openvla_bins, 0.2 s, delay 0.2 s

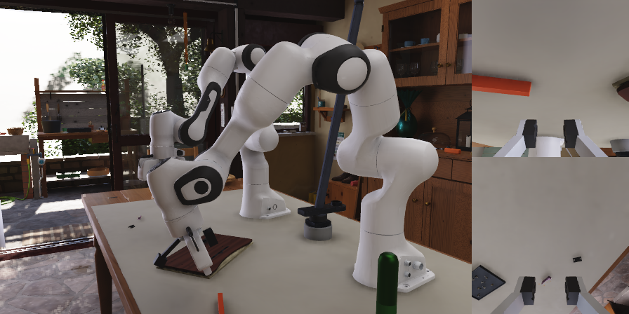R -278 110 1543, 0 99 13, -70 10 -71, 29. L -76 274 1010, 38 91 19, -24 -11 96, 26. Camera 487, -1 -99 -14

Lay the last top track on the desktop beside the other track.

128 128 128 128 128 128 92 132 134 92 129 152 127 81
